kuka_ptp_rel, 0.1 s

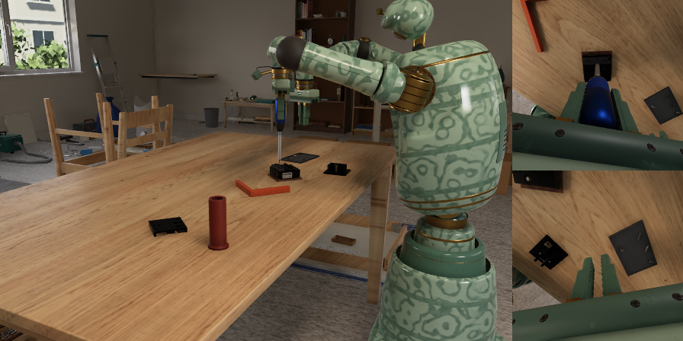R joints 127 26 -111 96 -98 93 -29, 531 -111 169, 0 0 -100, 91 -42 0, 12. L joints 123 24 -99 90 -108 109 61, 539 91 217, 1 0 -100, 50 -86 0, 34. Torso joints 209. Base. Camera -92 1522 427, 44 -87 -25, -89 -45 0

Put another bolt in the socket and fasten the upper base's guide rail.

L: PTP_REL {A1 -0.11, A2 0.06, A3 -0.05, A4 0.01, A5 -0.06, A6 -0.11, A7 0.00}
L: GRIP(0.1)
